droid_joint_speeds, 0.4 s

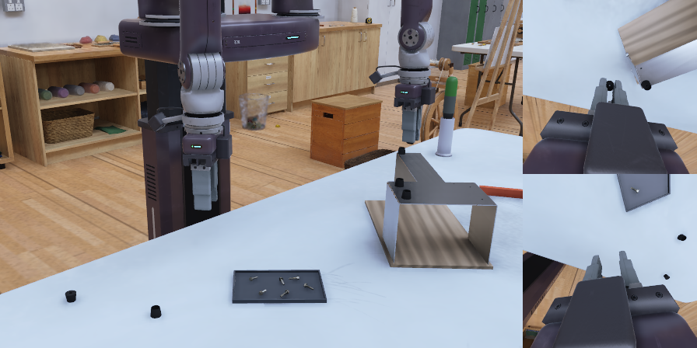R joints 26 23 69 89 -6 -2 -55, 287 -298 875, 1 0 -100, 59 -81 1, 34. L joints 11 31 48 96 0 2 -3, 366 247 904, 4 1 -100, 13 -99 0, 14. Torso joints 843. Base. Camera 1001 -877 1231, -67 67 -32, 71 71 1

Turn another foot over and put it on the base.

[0.72, 0.72, -0.73, -0.01, -0.12, 0.04, -0.27, 0.64, -0.29, 0.04, -0.11, -0.30, -0.02, 0.43, 0.05, 1.00, 0.017, 0.000, 0.000, 0.000]
